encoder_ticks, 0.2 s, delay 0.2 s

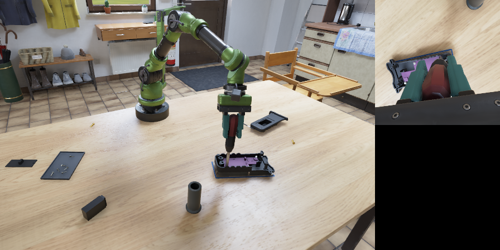R joints 26 33 -14 76 -21 67 -162, 426 -340 180, 9 -28 -96, -95 -31 0, 32. Camera 453 -982 584, -22 83 -52, 96 28 3
2339,2426,1892,2914,1807,2813,210,32

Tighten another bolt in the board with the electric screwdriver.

2339,2428,1893,2921,1809,2803,215,0
